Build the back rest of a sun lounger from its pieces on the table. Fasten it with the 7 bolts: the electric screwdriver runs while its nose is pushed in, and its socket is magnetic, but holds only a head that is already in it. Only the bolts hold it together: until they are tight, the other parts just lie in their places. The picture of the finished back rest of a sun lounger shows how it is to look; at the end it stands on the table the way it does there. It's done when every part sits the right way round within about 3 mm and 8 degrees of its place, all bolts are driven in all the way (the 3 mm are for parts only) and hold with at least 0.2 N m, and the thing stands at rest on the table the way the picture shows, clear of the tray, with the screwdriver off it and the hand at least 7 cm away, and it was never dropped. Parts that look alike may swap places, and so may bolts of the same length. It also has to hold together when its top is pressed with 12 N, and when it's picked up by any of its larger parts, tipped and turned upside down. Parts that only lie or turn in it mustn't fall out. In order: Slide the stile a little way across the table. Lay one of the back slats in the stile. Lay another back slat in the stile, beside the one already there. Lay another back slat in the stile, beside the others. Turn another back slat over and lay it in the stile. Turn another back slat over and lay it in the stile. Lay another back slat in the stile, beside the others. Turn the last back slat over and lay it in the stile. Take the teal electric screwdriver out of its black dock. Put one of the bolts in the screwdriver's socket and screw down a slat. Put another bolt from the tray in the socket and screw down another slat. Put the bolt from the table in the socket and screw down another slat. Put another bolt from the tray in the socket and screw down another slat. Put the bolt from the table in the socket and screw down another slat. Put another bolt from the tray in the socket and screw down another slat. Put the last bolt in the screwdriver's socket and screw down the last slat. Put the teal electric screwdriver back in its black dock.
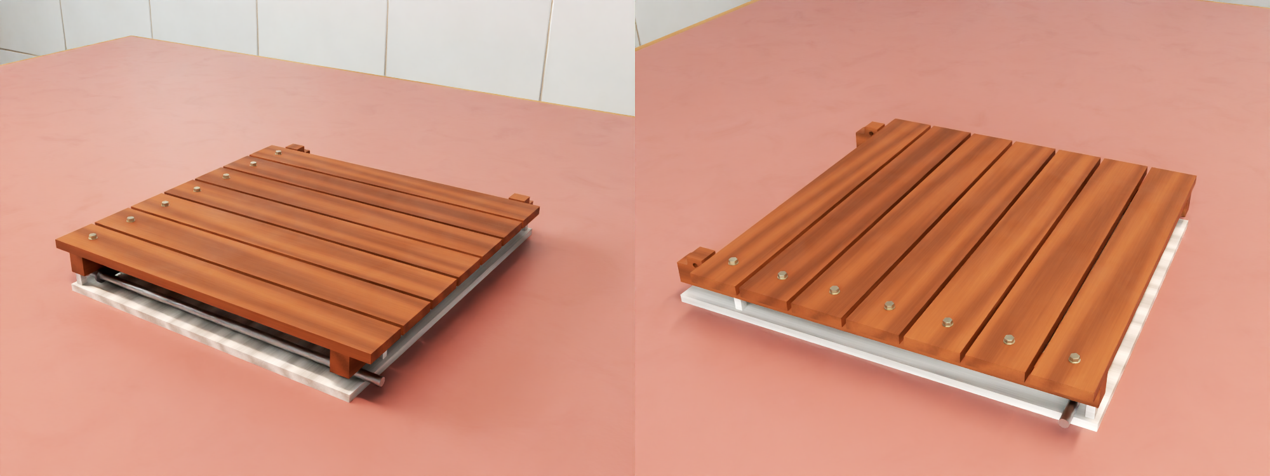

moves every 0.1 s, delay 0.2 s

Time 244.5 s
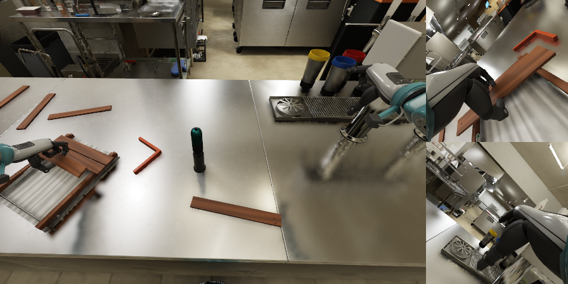C548 R596570359500577564500436577072t515488623i515605624m506544575e627572248 L366631344507598517460518410020t515478607i517430608m506455563e388587256 E500548

hold
hold
hold
hold
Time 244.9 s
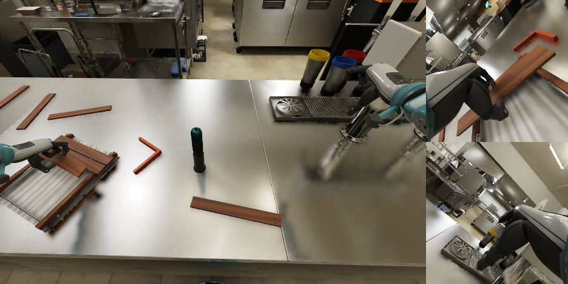C548 R596570359500577564500436577072t515488623i515605624m506544575e627572248 L366631344507598517460518410020t516478607i517430608m506455563e388587256 E500548

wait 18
L500502500501500501500
L500506500501499502500
L500512499502499503500
L500516499502498504500
L501516499502498504500
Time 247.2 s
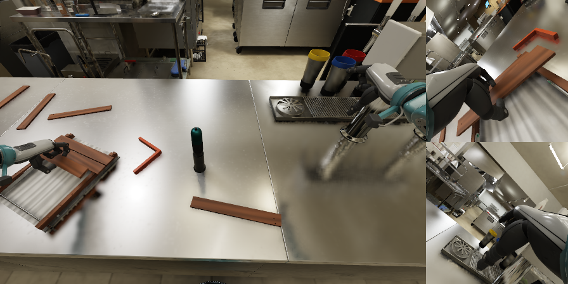C548 R596570359500577564500436577072t515488623i515605624m506544575e627572248 L366633344505598518460518410020t516478607i517430608m506455563e388588255 E500548

L501513500501499503500
L500508500
L499504500
L499502500t501491497
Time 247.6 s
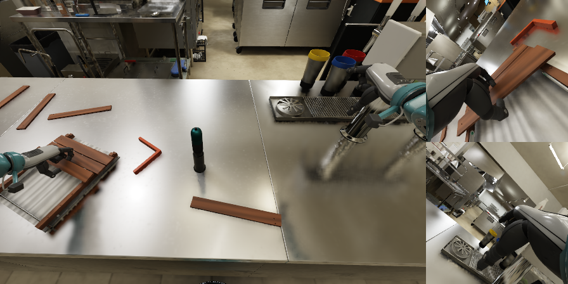C548 R596570359500577564500436577072t515488623i515605624m506544575e627572248 L366639344500598520461519410020t516478607i517430608m506455563e390591253 E500548

hold
hold
hold
hold
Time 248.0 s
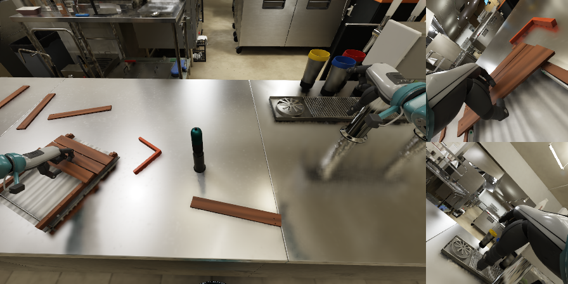C548 R596570359500577564500436577072t515488623i515605624m506544575e627572248 L366640344500598520461518410020t516478607i517430608m506455563e390591253 E500548

hold
hold
L500500500
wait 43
L500501500
hold
L501501500
hold
L500501500
L500501500
